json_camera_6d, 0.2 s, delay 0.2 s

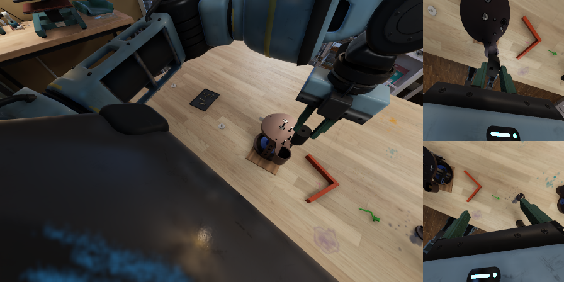R 489 94 167, 6 21 98, 99 12 -8, 110. L 220 -27 325, 1 56 83, 82 47 -32, 28. Base. Head 43 56. Camera 499, 0 -56 -83
{"right": {"position": [0.489, 0.094, 0.167], "rotation": [0.139, -0.970, 0.199, 0.989, 0.124, -0.083], "gripper": 0.110}, "left": {"position": [0.220, -0.027, 0.325], "rotation": [0.573, -0.682, 0.455, 0.819, 0.472, -0.325], "gripper": 0.028}, "base": [0.000, 0.000, 0.000], "head": [0.757, 0.982]}

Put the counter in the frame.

{"right": {"position": [0.488, 0.093, 0.168], "rotation": [0.138, -0.970, 0.200, 0.989, 0.124, -0.084], "gripper": 0.110}, "left": {"position": [0.220, -0.028, 0.325], "rotation": [0.573, -0.682, 0.455, 0.820, 0.471, -0.326], "gripper": 0.001}, "base": [0.000, -0.007, -0.002], "head": [0.757, 0.982]}
